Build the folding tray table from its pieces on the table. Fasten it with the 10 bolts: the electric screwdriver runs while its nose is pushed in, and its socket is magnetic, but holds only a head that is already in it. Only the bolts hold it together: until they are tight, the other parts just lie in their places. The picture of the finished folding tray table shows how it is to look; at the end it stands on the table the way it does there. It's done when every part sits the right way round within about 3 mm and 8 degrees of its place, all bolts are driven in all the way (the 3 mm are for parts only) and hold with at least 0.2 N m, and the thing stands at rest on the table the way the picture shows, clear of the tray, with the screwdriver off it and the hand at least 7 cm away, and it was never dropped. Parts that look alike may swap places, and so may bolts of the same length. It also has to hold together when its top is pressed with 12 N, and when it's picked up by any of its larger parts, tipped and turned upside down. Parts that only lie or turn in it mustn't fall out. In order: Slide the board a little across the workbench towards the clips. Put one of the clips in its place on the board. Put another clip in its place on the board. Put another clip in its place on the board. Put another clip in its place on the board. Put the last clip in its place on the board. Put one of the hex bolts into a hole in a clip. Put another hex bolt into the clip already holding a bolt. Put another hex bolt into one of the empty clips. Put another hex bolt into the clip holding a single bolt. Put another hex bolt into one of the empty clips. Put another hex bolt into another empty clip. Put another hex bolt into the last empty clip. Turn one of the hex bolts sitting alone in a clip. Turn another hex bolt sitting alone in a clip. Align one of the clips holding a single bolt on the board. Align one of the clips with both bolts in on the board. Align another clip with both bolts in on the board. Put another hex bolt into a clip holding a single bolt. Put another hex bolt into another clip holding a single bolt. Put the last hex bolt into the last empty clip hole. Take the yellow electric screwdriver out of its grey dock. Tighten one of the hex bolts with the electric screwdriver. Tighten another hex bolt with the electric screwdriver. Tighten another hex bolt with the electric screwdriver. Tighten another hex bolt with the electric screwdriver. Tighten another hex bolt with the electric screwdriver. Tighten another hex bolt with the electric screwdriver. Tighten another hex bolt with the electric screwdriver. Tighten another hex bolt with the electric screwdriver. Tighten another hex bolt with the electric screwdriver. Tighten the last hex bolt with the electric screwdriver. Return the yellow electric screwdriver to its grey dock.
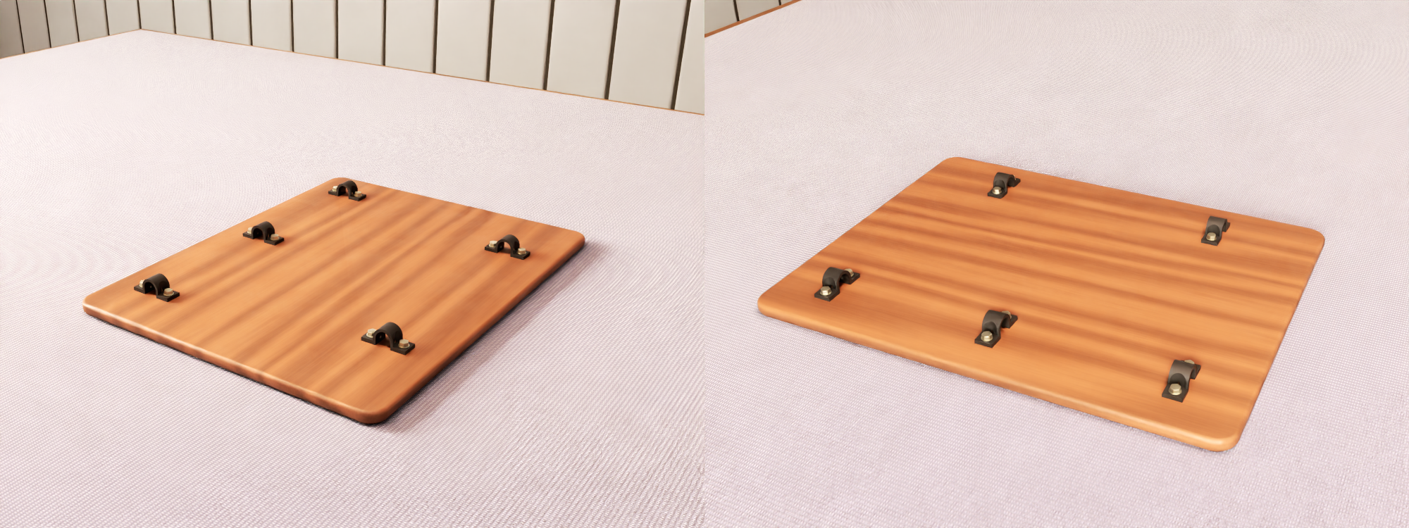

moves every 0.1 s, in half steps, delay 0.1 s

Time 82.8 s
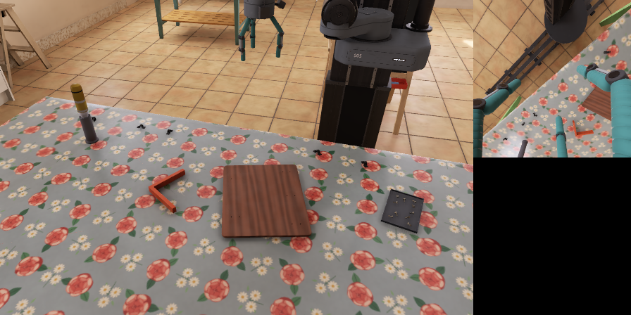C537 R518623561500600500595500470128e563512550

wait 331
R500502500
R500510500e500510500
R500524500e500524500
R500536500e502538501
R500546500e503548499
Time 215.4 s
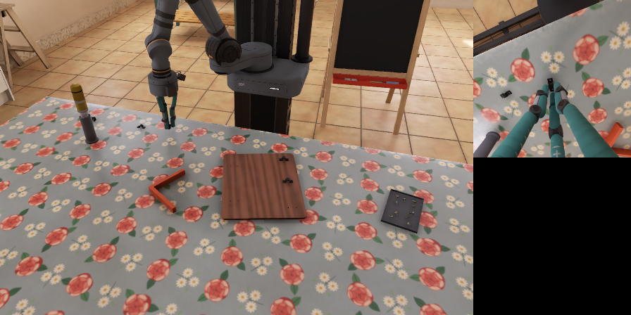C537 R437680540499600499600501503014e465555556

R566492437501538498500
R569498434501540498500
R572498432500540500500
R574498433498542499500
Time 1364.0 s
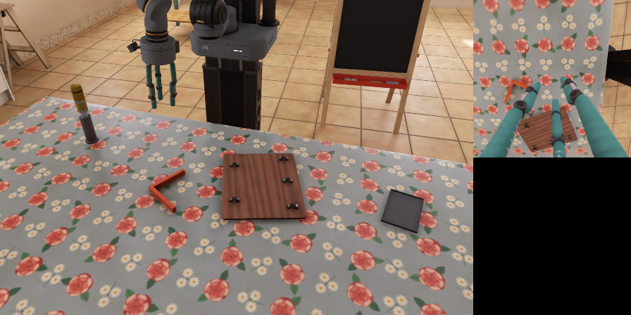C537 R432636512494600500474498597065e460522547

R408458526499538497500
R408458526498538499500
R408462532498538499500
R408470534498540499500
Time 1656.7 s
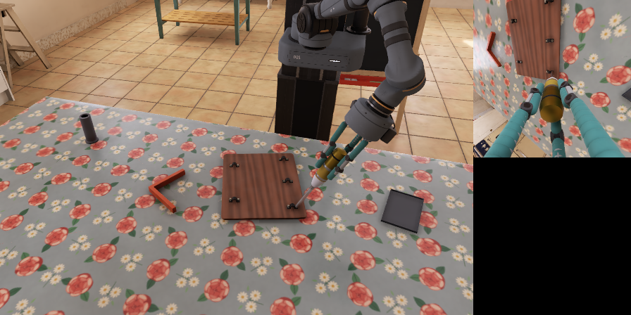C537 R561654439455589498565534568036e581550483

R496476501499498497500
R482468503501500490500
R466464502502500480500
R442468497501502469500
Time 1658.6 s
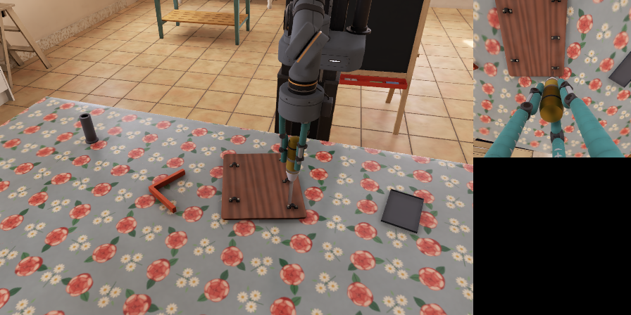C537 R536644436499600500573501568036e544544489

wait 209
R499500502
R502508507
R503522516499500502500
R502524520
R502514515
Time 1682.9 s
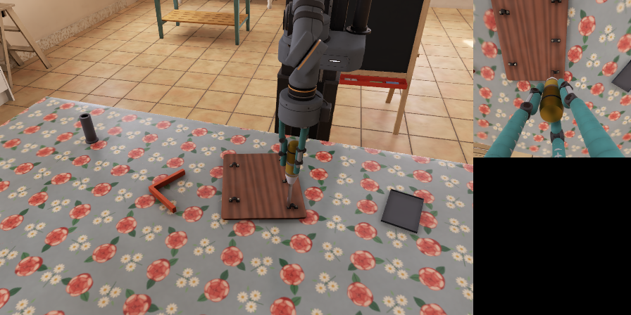C537 R537650440499600499573501568036e544543489

hold
hold
hold
hold
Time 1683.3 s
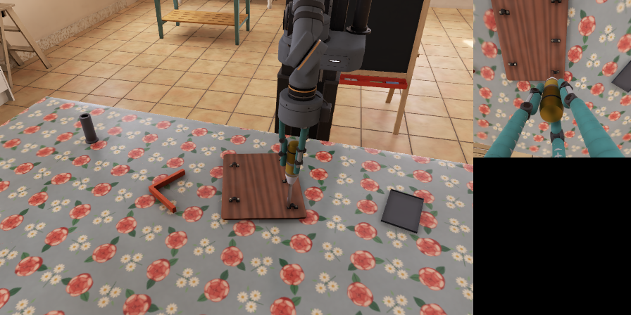C537 R537650440499600499573501568036e544543489

hold
hold
R502502501
R502504501
R500504500
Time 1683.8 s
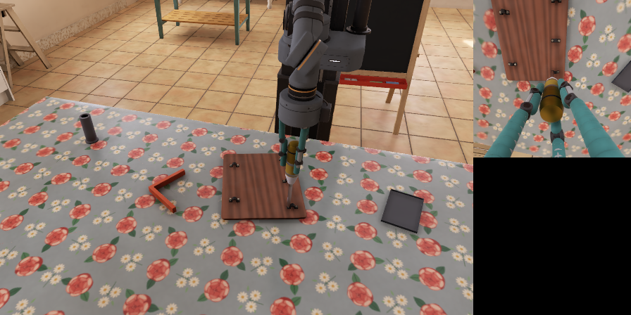C537 R537650440498600499573502568036e544544489

R500504500
R500506500
hold
R500506500
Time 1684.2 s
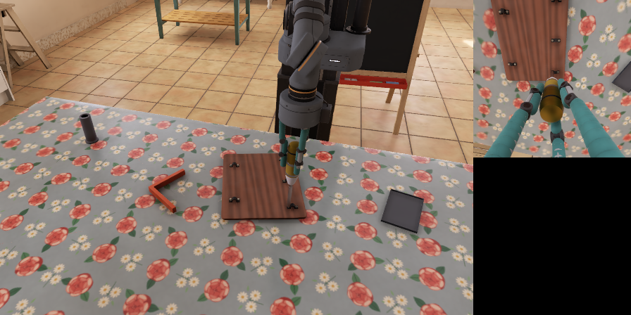C537 R537650440498600499573502568036e544544489

hold
R500506500
hold
R500508500
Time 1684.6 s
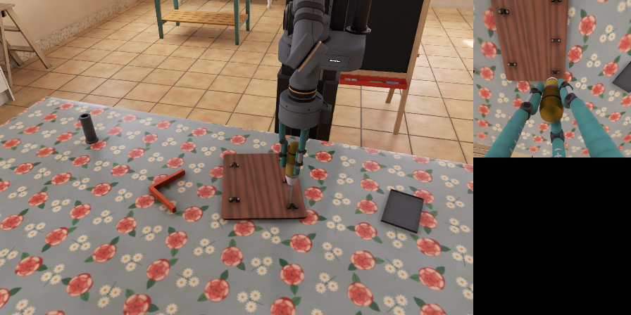C537 R537651440498600499573502568036e544544488

hold
hold
hold
hold
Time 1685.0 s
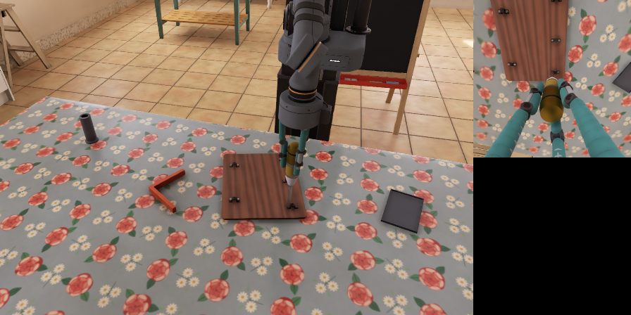C537 R537651440498600499573502568036e544544488

R500508500
hold
hold
hold
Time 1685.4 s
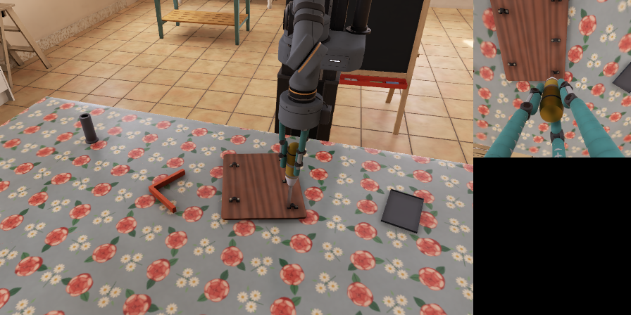C537 R537651439498600500573501568036e544544488

hold
hold
hold
hold
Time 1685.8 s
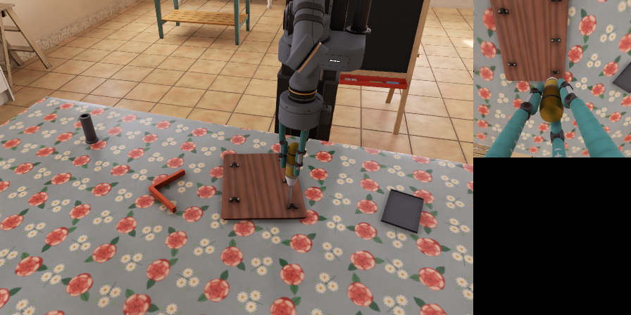C537 R537651439498600500573502568036e544544488

hold
hold
hold
hold
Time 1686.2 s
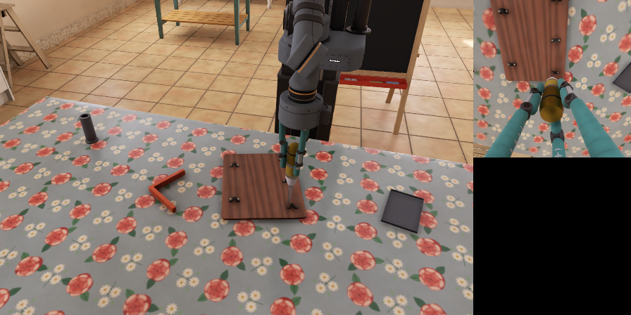C537 R537651439498600500573501568036e544544488

hold
hold
hold
R500508500
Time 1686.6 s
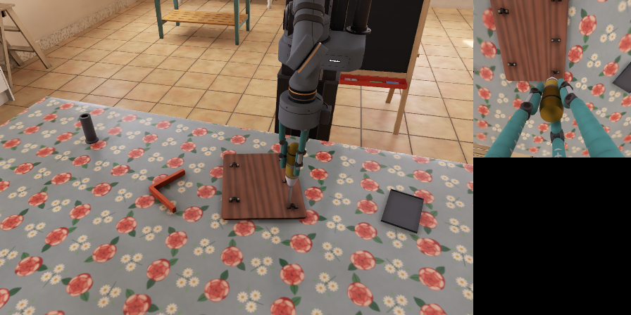C537 R537651439498600500573501568036e544544488

hold
hold
hold
R500508500
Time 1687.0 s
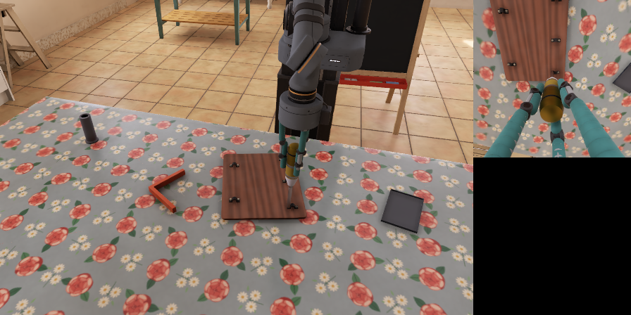C537 R537651439498600500573501568036e544545488

hold
hold
hold
R500508500
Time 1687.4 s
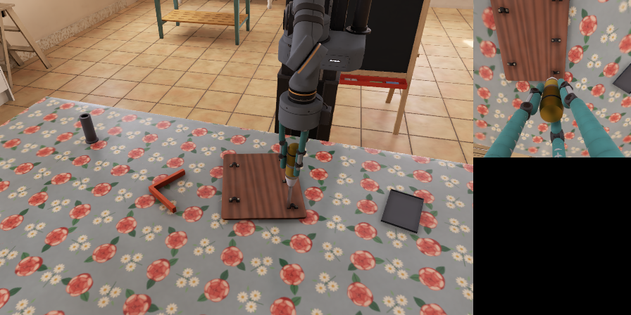C537 R537651440498600499573502569036e544545488

hold
hold
hold
hold
R500508500
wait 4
R500510500
hold
R500508500
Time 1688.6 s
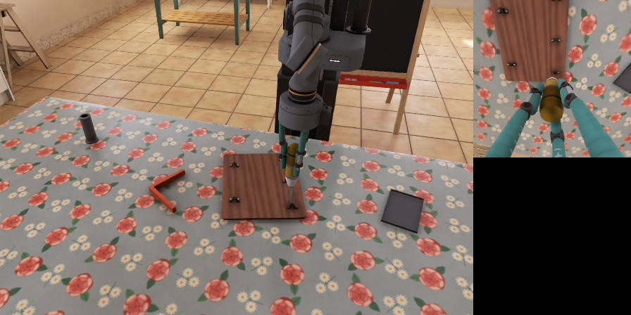C537 R537652440498600499573502568036e544545488

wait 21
R498508499499500497500
R492504504498500493500
R486500506495500490500
R480502510492500487500
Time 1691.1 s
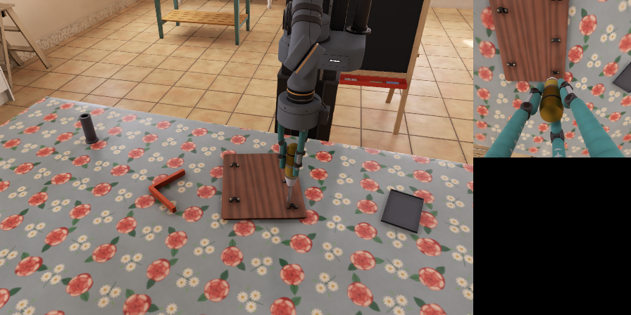C537 R536651440502600498573500568036e541544490

R477504512490500484500
R477504514492500485500
R477506514492500485500
R477508514492500485500
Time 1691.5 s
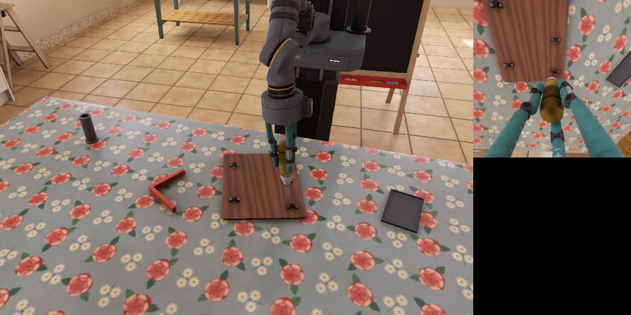C537 R531651443514599491572496569036e531542495

R477508514494502486500
R477510514493502487500
R476512516493500487500
R478514516493500487500
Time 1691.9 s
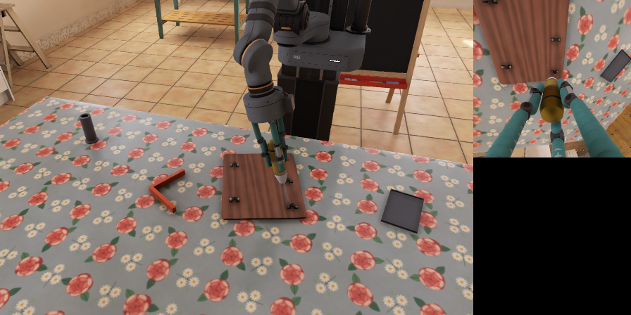C537 R526653446526595483572492569036e520543499

R481514515493500487500
R483514514495498488500
R484512510499498491500
R489510509500500494500
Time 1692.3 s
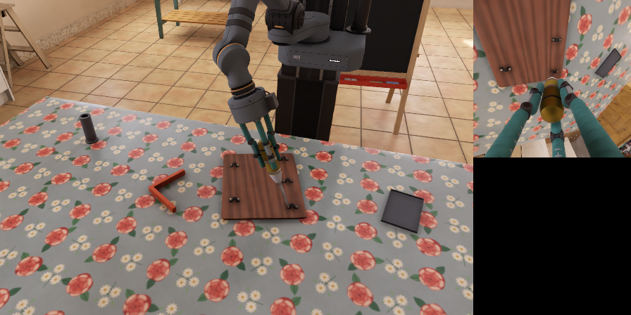C537 R521655448538589477570488570036e511546502

R491504508499500496500
R496500505
R501492503
R507480498503500503500
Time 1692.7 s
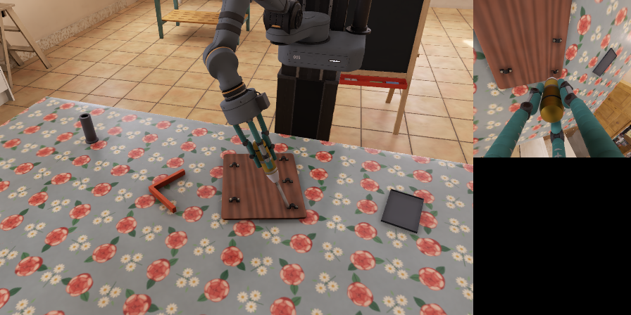C537 R520655449540589477570487570036e510546503

R506470495504500508500
R490466493510500516500
R468468488515500526500
R448474486519500533500
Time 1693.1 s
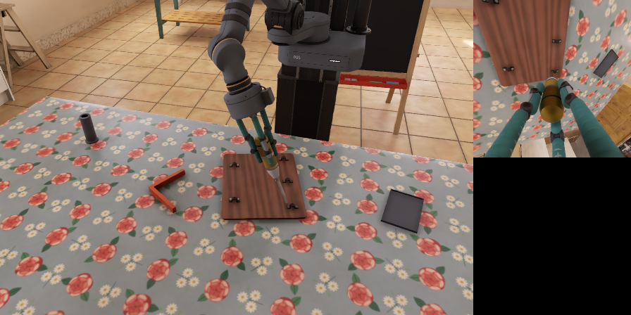C537 R518648448529594483572490569037e516542502

R435478486520500536500
R433484487519500533500
R438488491516500528500
R454490492512502521500
